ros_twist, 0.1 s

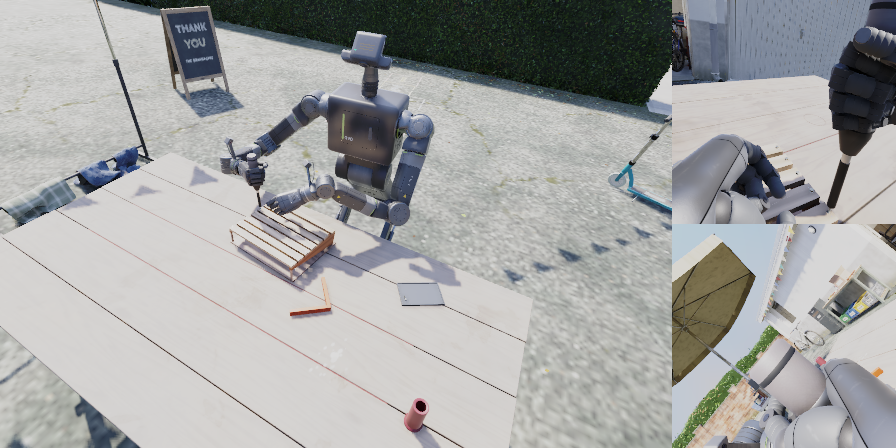R 377 -223 258, -38 92 11, 92 37 13, 0, tips 35 63 103, 20 36 70, 6 34 70, -9 30 67, -21 29 65. L 407 -200 128, -15 -70 -69, -92 36 -16, 4, tips 17 -33 106, 18 -61 108, 6 -43 74, -10 -40 66, -21 -39 60. Base. Camera 1292 431 948, -70 -29 -65, -42 90 5

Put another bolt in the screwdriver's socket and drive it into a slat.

right_twist: {linear: {x: 0.004, y: -0.006, z: -0.013}, angular: {x: 0.00, y: 0.00, z: 0.00}}
right_gripper: {position: 0.000}
right_thumb: {thumb_x: 0.000, thumb_y: 0.000, thumb_z: 0.000}
right_index: {index_x: 0.000, index_y: 0.000, index_z: 0.000}
right_middle: {middle_x: 0.000, middle_y: 0.000, middle_z: 0.000}
right_ring: {ring_x: 0.000, ring_y: 0.000, ring_z: 0.000}
right_little: {little_x: 0.000, little_y: 0.000, little_z: 0.000}
left_twist: {linear: {x: 0.000, y: 0.000, z: 0.000}, angular: {x: 0.00, y: 0.00, z: 0.00}}
left_gripper: {position: 0.004}
left_thumb: {thumb_x: 0.000, thumb_y: 0.000, thumb_z: 0.000}
left_index: {index_x: 0.000, index_y: 0.000, index_z: 0.000}
left_middle: {middle_x: 0.000, middle_y: 0.000, middle_z: 0.000}
left_ring: {ring_x: 0.000, ring_y: 0.000, ring_z: 0.000}
left_little: {little_x: 0.000, little_y: 0.000, little_z: 0.000}
cmd_vel: {linear: {x: 0.000, y: 0.000}, angular: {z: 0.00}}
